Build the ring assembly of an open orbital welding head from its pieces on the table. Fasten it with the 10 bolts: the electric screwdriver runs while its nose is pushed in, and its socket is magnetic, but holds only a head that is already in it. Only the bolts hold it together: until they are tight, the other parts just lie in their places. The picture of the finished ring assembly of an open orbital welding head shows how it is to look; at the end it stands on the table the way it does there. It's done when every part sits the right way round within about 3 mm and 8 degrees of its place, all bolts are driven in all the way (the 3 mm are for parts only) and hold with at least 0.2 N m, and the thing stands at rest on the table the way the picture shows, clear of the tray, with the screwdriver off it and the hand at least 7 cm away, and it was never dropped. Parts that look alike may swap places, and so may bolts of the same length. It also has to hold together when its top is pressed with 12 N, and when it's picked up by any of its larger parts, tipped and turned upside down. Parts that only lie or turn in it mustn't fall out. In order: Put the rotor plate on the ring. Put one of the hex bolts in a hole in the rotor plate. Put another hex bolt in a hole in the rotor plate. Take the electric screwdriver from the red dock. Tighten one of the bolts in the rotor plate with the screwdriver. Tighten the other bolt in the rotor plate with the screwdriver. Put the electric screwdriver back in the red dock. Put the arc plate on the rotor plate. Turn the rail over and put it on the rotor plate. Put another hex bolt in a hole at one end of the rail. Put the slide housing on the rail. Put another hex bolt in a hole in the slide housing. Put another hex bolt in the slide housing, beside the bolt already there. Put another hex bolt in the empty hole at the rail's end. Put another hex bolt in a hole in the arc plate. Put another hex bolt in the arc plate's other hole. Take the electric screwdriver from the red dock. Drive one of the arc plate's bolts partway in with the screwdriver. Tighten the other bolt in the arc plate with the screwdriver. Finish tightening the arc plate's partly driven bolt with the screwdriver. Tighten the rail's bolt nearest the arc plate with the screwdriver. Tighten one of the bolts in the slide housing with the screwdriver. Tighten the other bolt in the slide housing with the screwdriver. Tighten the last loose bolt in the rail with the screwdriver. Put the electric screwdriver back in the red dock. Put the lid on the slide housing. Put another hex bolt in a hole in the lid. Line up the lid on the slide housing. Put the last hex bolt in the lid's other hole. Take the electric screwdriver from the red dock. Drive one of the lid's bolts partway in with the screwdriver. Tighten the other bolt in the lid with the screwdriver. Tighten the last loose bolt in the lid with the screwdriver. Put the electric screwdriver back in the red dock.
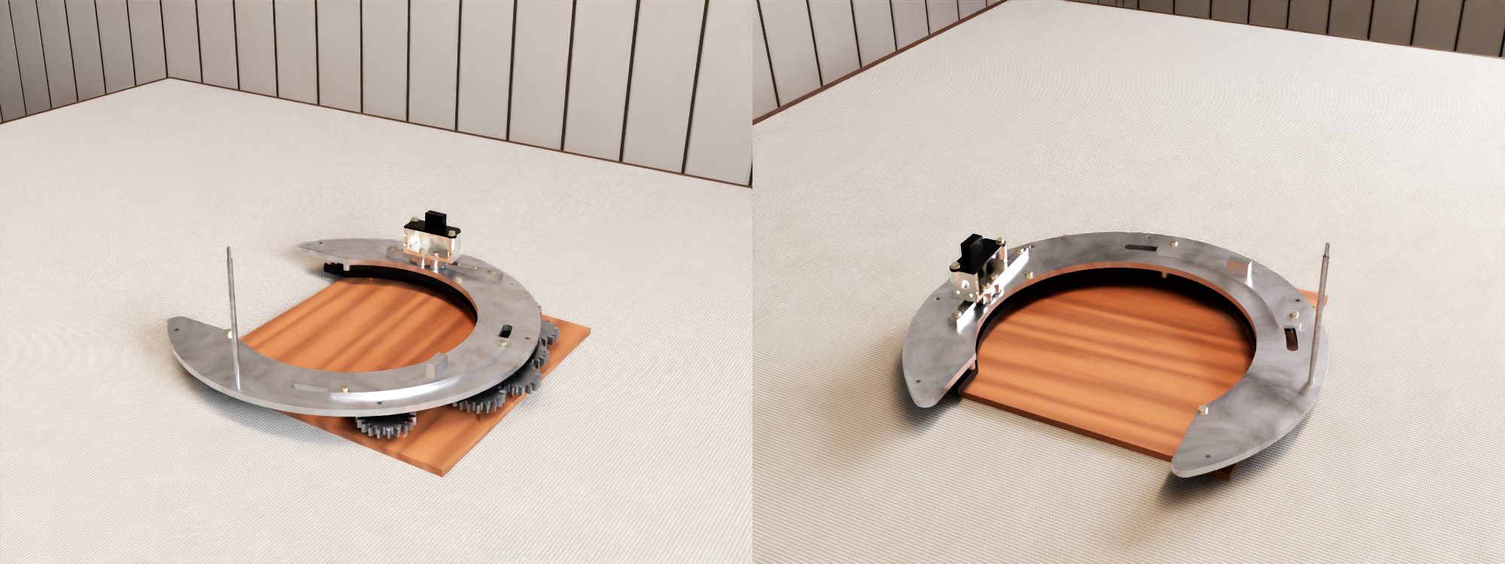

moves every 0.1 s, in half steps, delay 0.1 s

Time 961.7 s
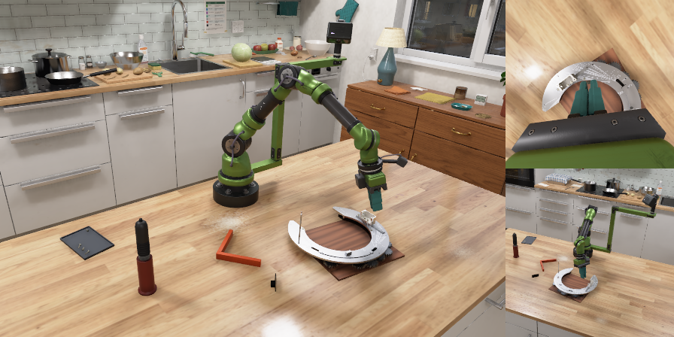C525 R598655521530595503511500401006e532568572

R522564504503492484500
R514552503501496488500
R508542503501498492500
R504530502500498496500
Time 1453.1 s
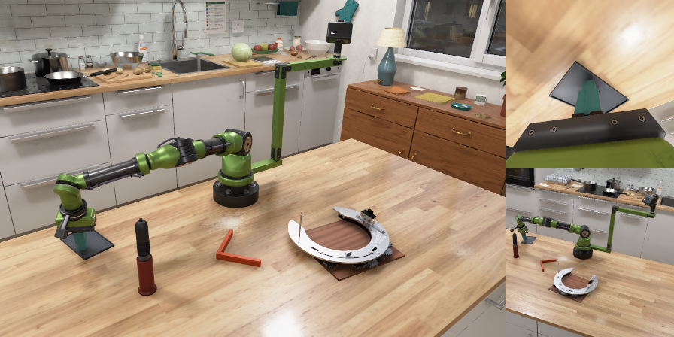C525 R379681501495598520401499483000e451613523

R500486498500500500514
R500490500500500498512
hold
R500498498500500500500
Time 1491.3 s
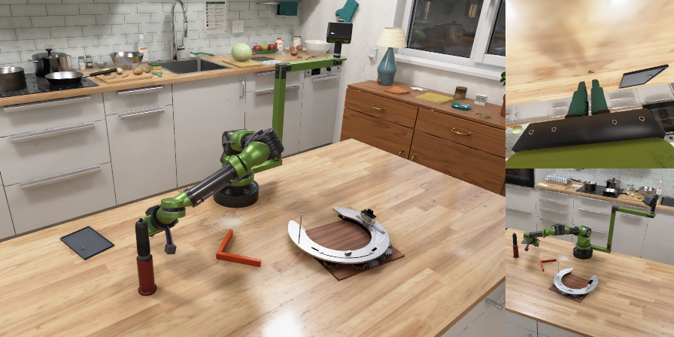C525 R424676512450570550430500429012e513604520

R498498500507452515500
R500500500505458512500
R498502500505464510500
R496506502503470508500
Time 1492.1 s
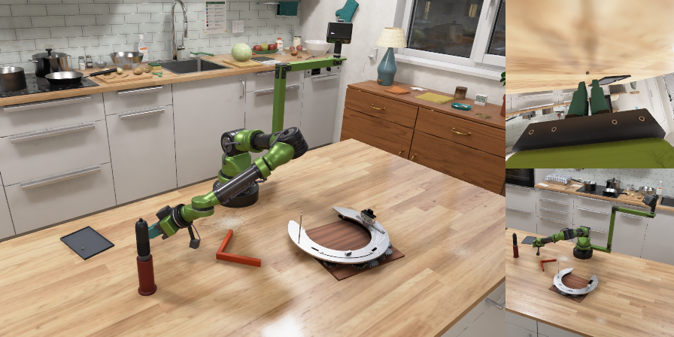C525 R423677512421558520476500403012e530606528

hold
hold
hold
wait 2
Re488482499
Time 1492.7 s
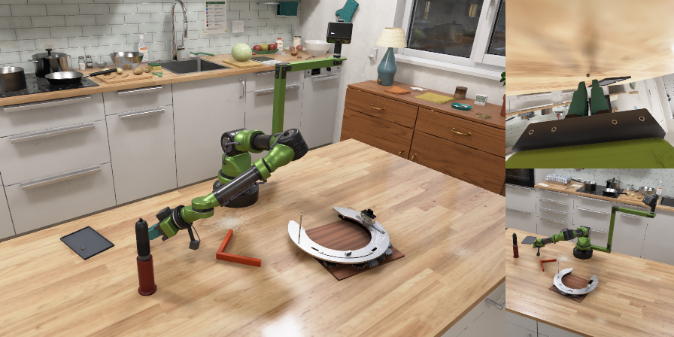C525 R422678512421558519476500403012e530607528

Re476464498
Re472460500
Re470462500
Re468464500
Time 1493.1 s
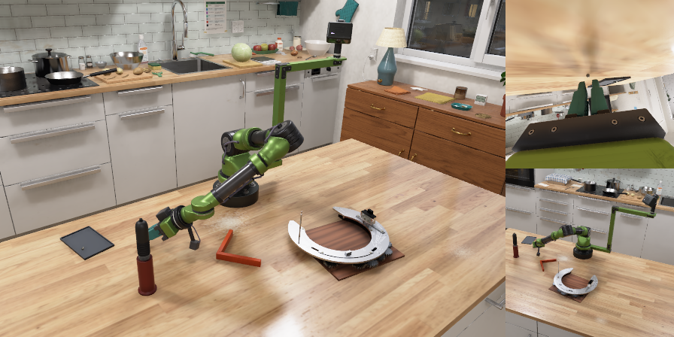C525 R422678512421558519476500403012e526601528

Re466464501
Re464464501
Re462464503
Re458464503
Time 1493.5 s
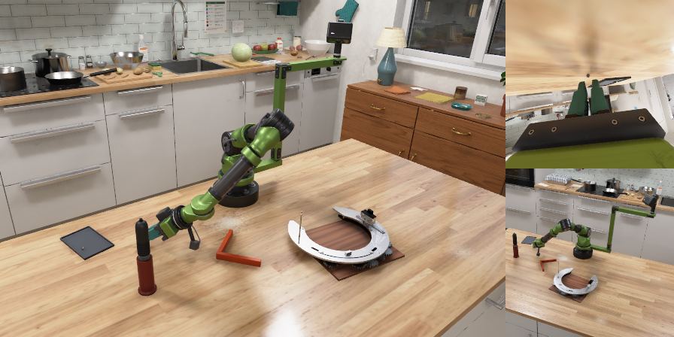C525 R423678512421558519476500403012e518593528

Re454466504
Re452468504
Re447468506
Re443470508
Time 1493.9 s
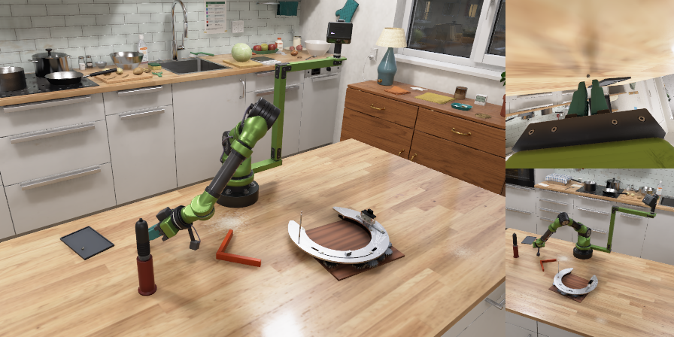C525 R423678512421558519476500403012e508585529

Re447476508
hold
hold
hold
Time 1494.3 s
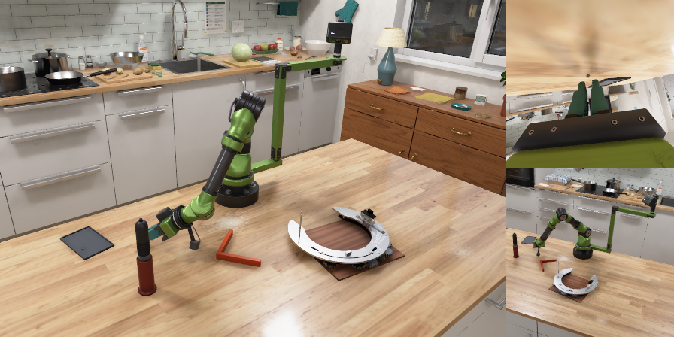C525 R423678512421558519476500403012e499580531

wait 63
R498504500
R494508502
R492512501
R492514501500502500500
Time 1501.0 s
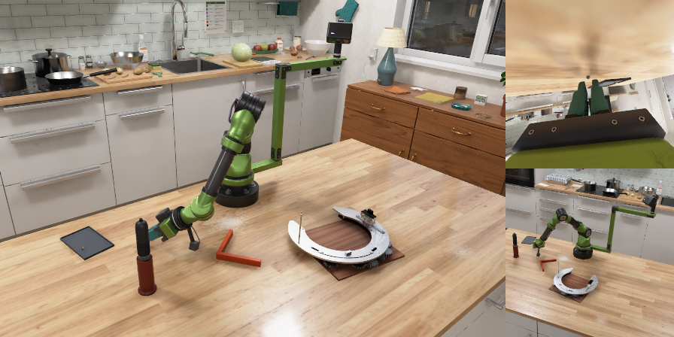C525 R422679512421558519476500403012e499581530

R494512502
R496508502
hold
hold
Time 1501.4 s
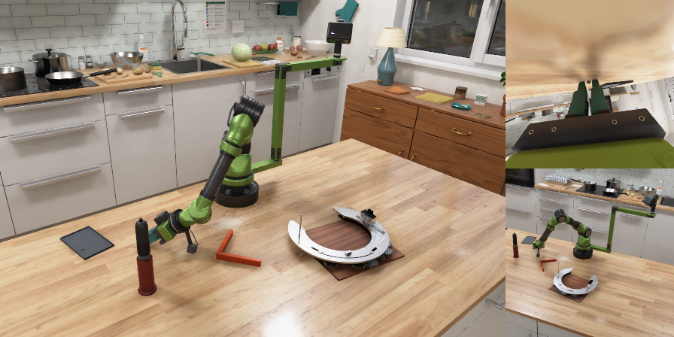C525 R421682512421558520475500403012e498583528

R498502500500500500488
hold
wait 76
R500500500
R506490498
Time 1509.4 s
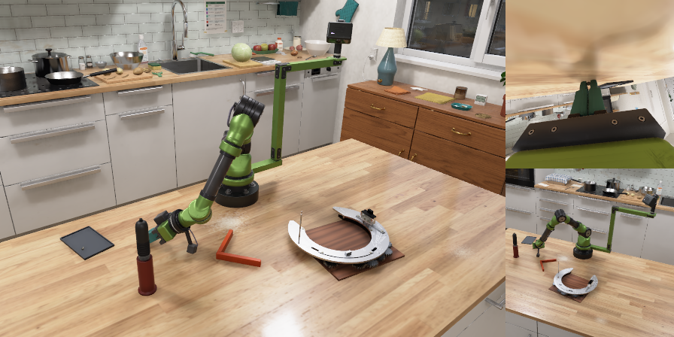C525 R421682513421558520475500403006e498583528

R515476493500498498500
R528466478500486496500
R541464461499472492500
R546468447499460488500e506454547
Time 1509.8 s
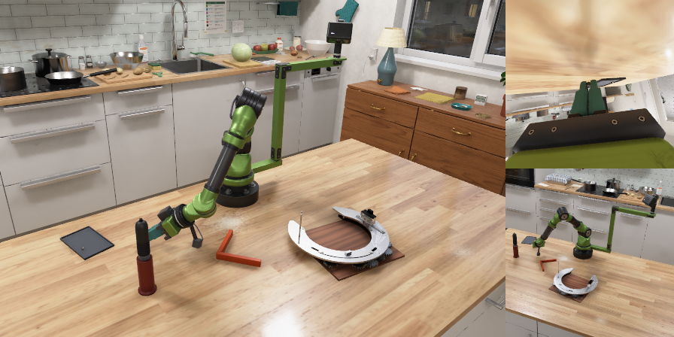C525 R425676509421560514483500401006e499579532

R547474441499454488500
R547482439499452488500
R547486437501450486500
R547486439503450486500
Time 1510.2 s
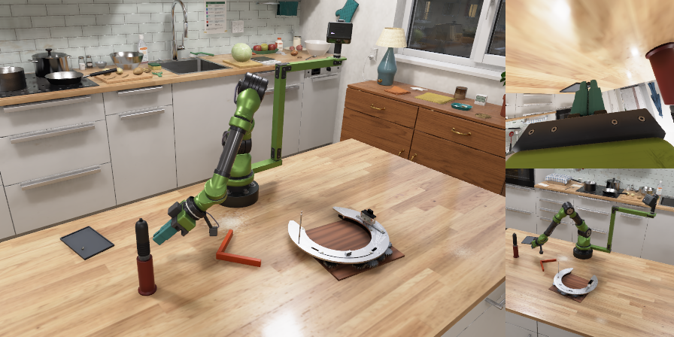C525 R436671496427567487518500402006e501570542

R549484442503450486500
R554488448505448486500
R560492454505448486500
R561494461507450487500
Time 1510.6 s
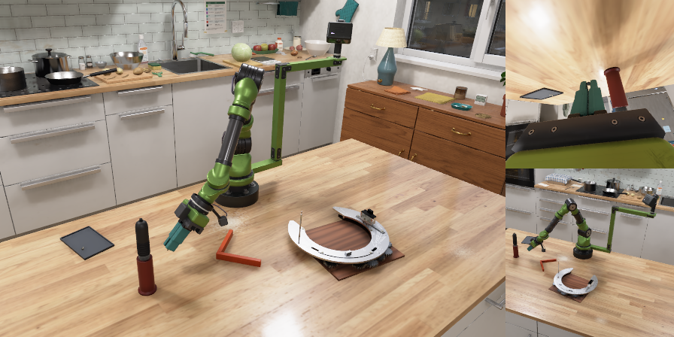C525 R447668484445575464554499416006e498565548

R565494465509450487500
R567496467509450489500
R571496469509450491500
R572496474511450491500
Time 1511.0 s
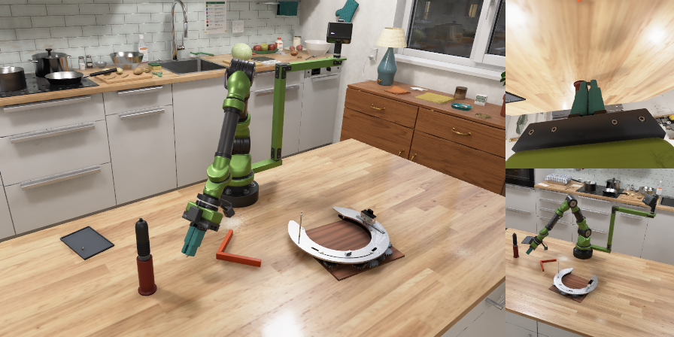C525 R462667476469582452582497443006e492562553

R574496478513448491500
R576498482513448493500
R577500484512448495500e448512492
R579500486514450495500e465514483
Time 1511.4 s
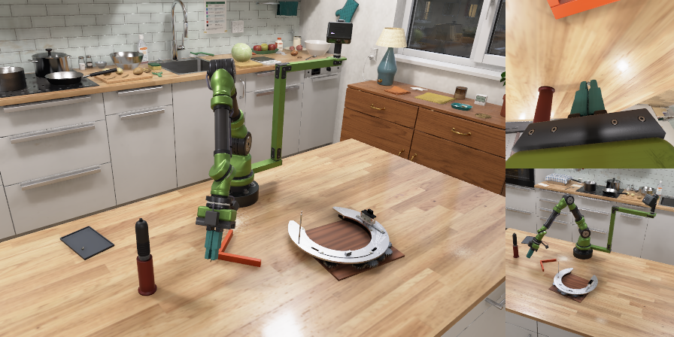C525 R478667471493588453597496477006e478562554

R579502488514450495500
R579500492514448497500
R579498494514448499500e500518472
R578500498514450499500e512518471
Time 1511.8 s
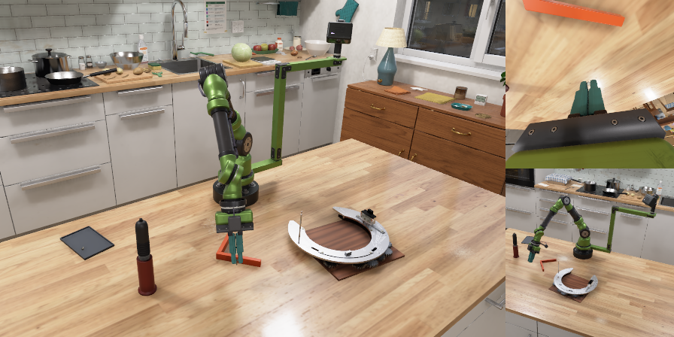C525 R496666468512592464599493514006e472566549

R578500502514450501500e516518469
R578500506514448503500e525518468
R578498508514448503500
R575498512512450505500
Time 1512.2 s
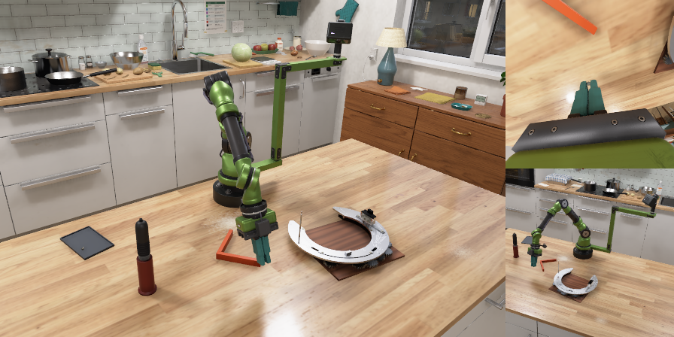C525 R513666469521596481586491550006e476570542

R573496516512452505500
R575496520511452507500
R575496522511450509500
R574496526511450509500
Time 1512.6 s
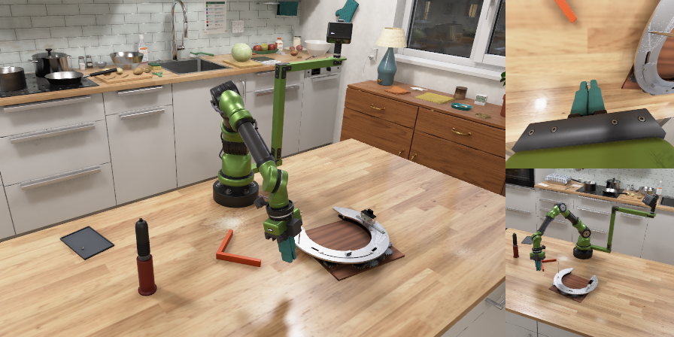C525 R530665472521598498562488578006e482575535

R572496530509452511500
R570496533507452511500
R567496537507452511500
R569496539507454513500
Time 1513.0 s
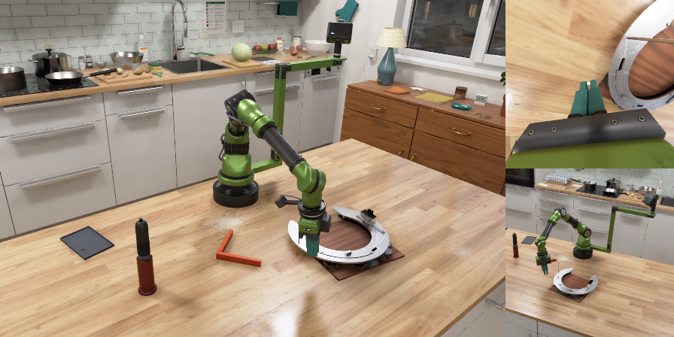C525 R546664479511599512530485594006e493580530

R571496540505454512500
R569496541505452512500
R565496545503452514500
R563498547501452514500
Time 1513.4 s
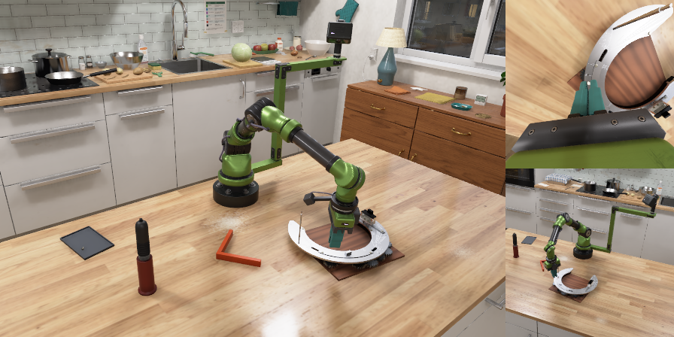C525 R561663488495598517496482598006e507585529

R562496549501452514500
R558498555499452514500
R556498558497452514500
R551496560497452514500
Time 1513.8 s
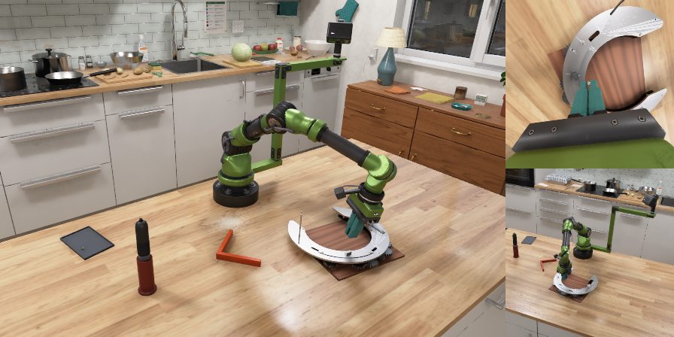C525 R575663500478597512462480590006e522588533

R548494560497452514500
R543494564495452514500
R539496569493454511500e533494539
R532494573491454511500
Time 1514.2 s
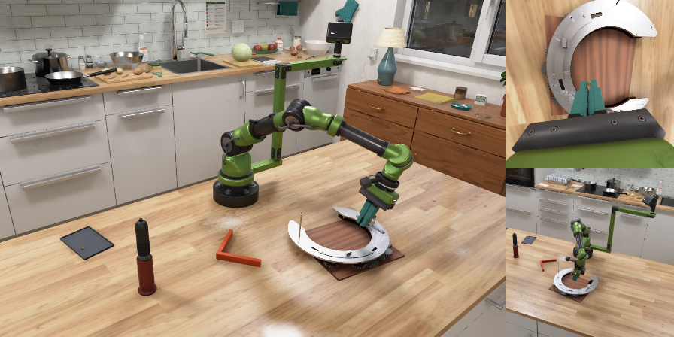C525 R585661513466594498434477571006e534589542

R526492574491454511500
R524492576491454509500
R524494576491456507500
R521498568491460507500
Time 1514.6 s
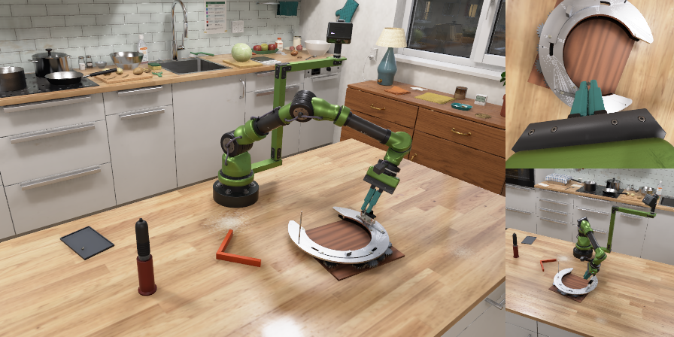C525 R592660530463590479414475545006e539585551

R513504559492466505500
R510512547494472504500
R509518537496480504500
R507520519498490502500
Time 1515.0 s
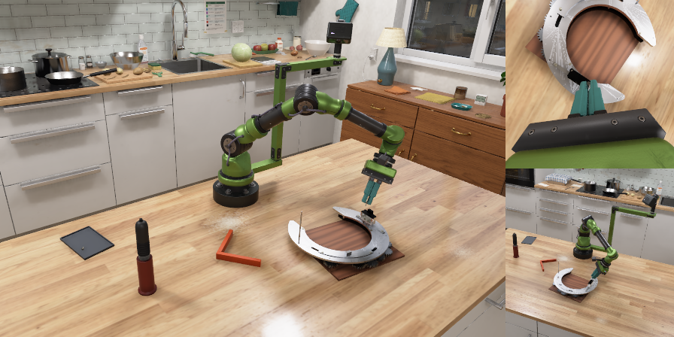C525 R595661542466587465407474525006e541582559

R502518506
hold
R500504500
hold
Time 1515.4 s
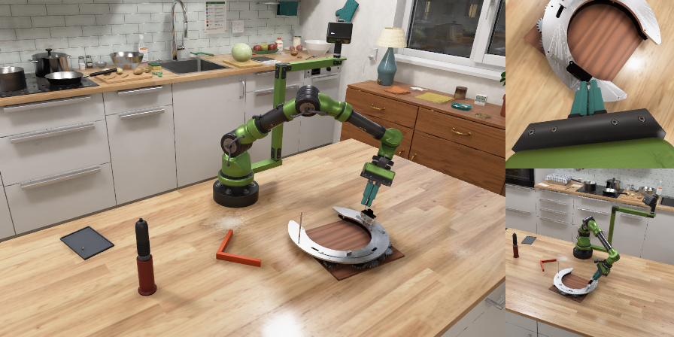C525 R595664544467587463406473522006e543583560

R500500500500498500500
hold
hold
hold
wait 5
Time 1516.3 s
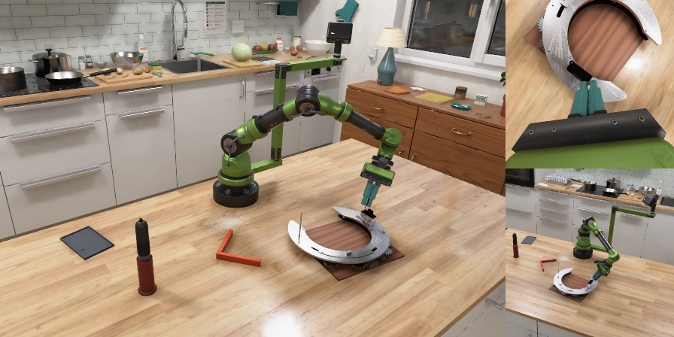C525 R595665544467587463406473521006e543583560

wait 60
R500502498
R500504496
hold
R500504498
R500504500
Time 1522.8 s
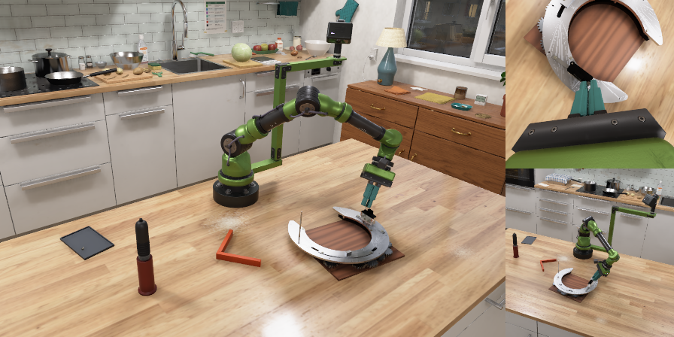C525 R595665543467587463406473521006e543584560

R500504500
hold
R502502500
R500502502
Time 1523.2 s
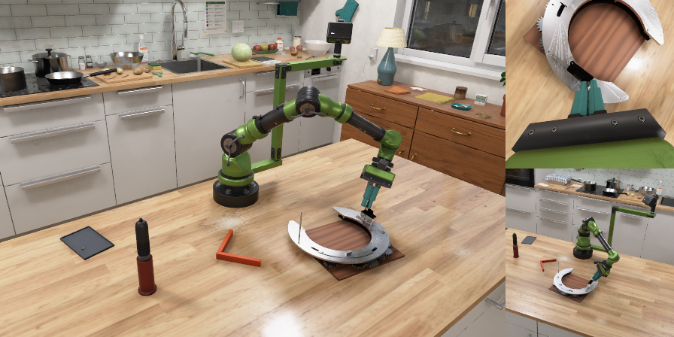C525 R595666543467587463406473521006e543584560

R498500502
hold
R498500498
hold
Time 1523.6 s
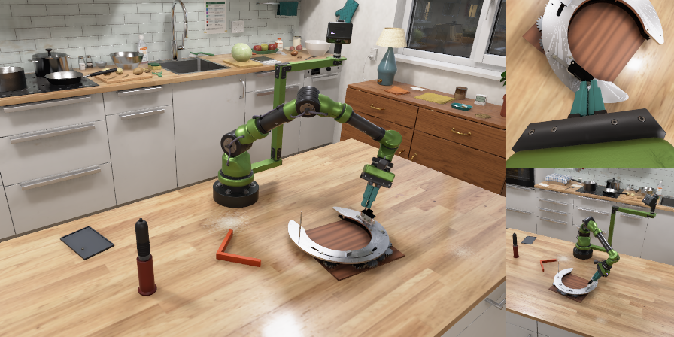C525 R595666543467587463406473521006e543584560

R500500498
R502500498
R502502500
hold
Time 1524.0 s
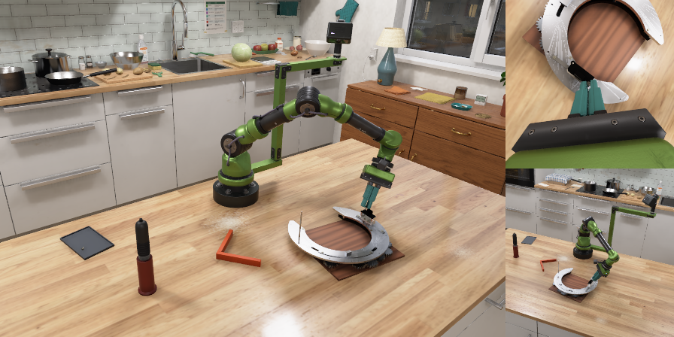C525 R595666543467587463406473522006e543584560

R500502502e500504494
hold
hold
hold
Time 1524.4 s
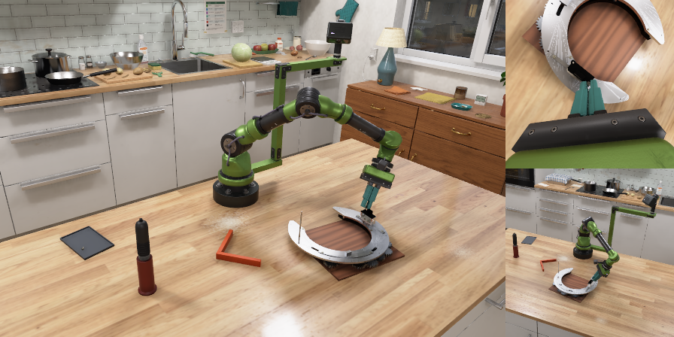C525 R595666543467587463406473521006e543584559

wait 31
R500502500
hold
R502502500
hold
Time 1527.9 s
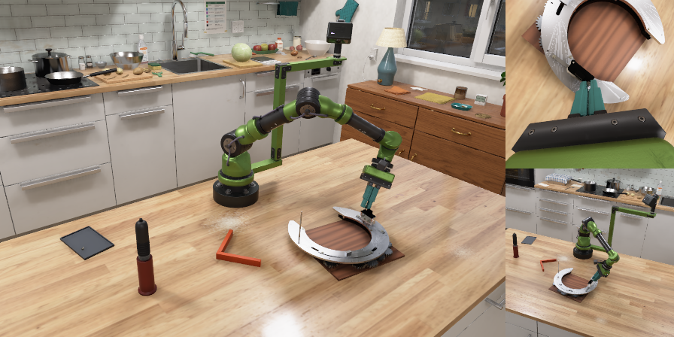C525 R595667543467587463406473521006e543585559

hold
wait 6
R500500500500500500514
R500500500500500500504
hold
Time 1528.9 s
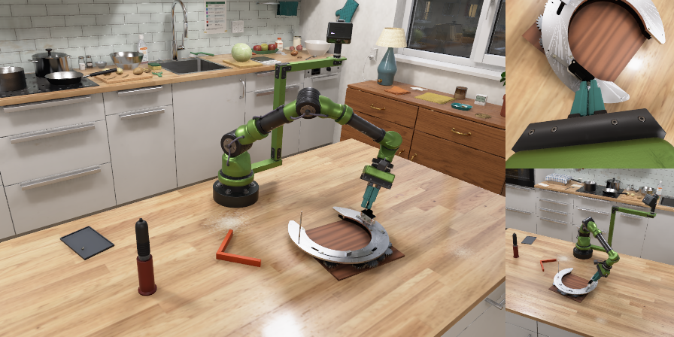C525 R595667543467587463406473521006e543585559

hold
hold
hold
hold
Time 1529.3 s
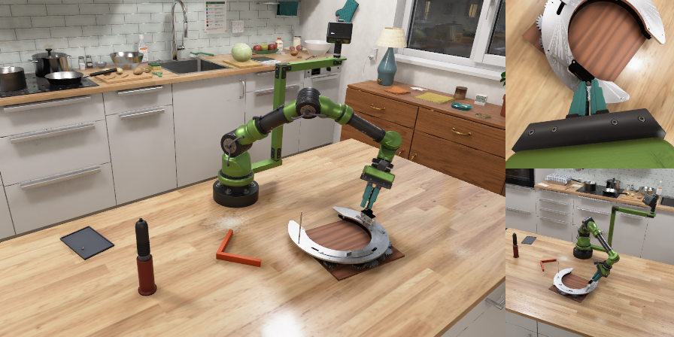C525 R595667543467587463406473521010e543585559

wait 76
R500492500
R502482502
R506472500504492496500
R508468497511482491509
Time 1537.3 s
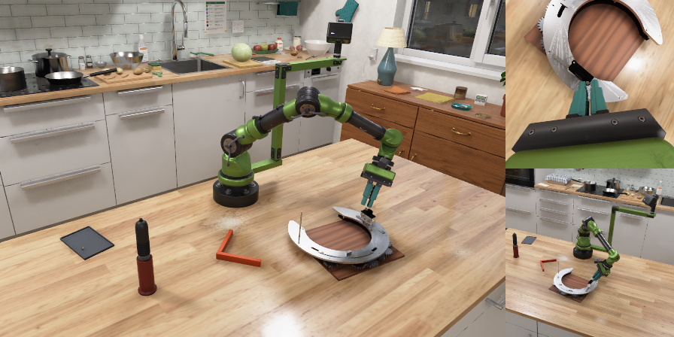C525 R596664544468587463406474521010e543584559

R505476492517474485500
R503488488521466484500
R501494484525464484500
R501496484527466486500
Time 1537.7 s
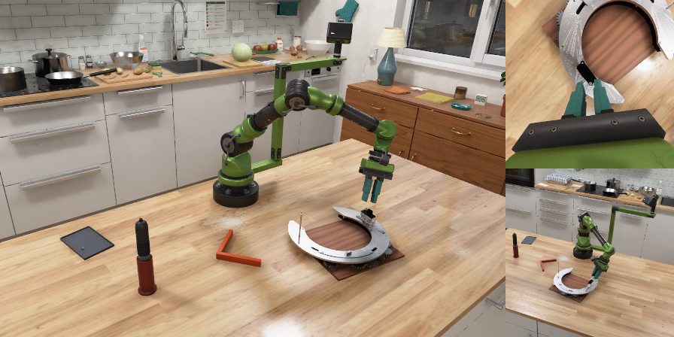C525 R597660542485594471402483496019e534578555

R503496486527468490500
R503496486527470492500
R501494486523474494500
R501494488518478495500e481514466
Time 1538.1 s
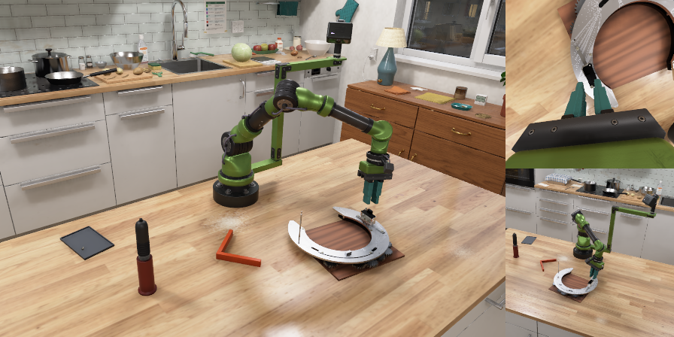C525 R597659538497599489405494470019e525577547

R501500490516484497500
R501506492512488499500
R500510496506492498500
R498512500
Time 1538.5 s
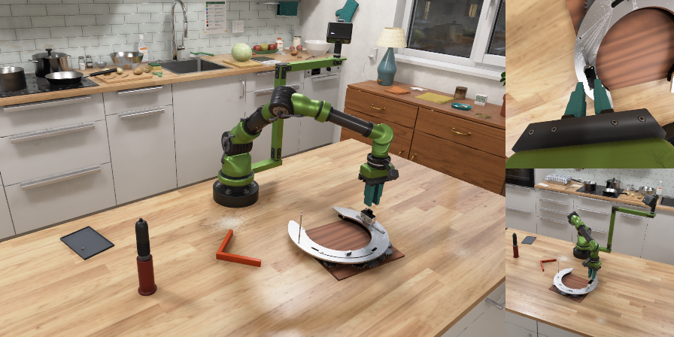C525 R597659536500600499409500459019e522580541

R498508500502500500500
hold
hold
hold
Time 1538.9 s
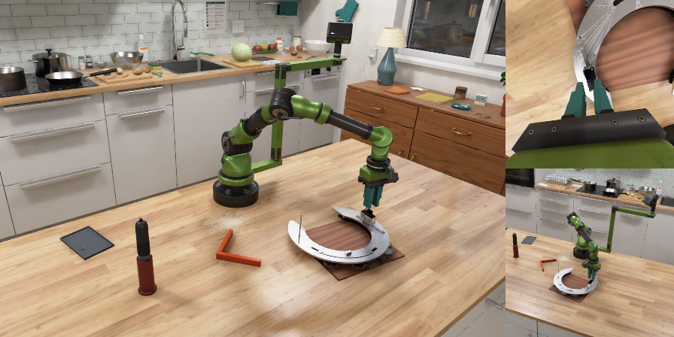C525 R597660536500600500409500458019e522581540

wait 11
R500504500
R502510500
R502516500500500502500
R500520502
R500520502
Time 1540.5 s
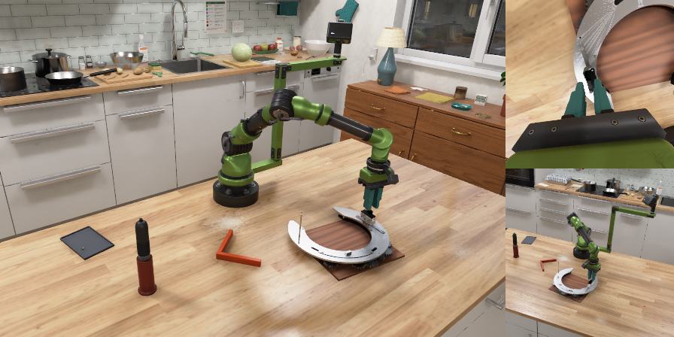C525 R597662536500600500409500458019e523581540

R502518500
R502512500
R500508500
R498504500500500502500
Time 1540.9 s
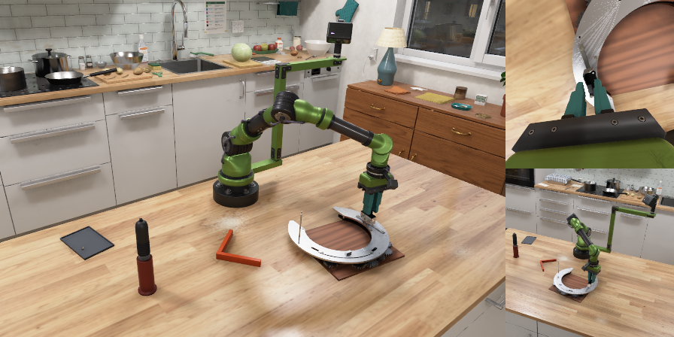C525 R598666537499600500409500458019e524583539

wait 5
R500500500500500500481
hold
hold
hold
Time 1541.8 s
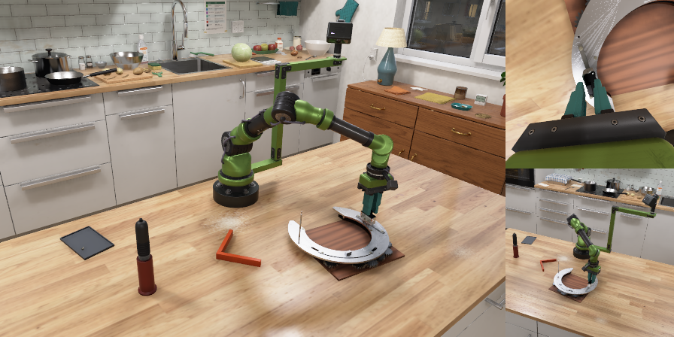C525 R597667537499600500409499458019e525583539

hold
hold
hold
hold
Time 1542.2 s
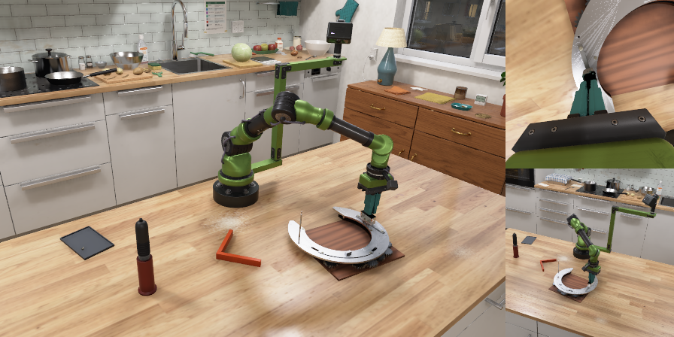C525 R597667537499600500409499458007e525583539

hold
hold
hold
hold
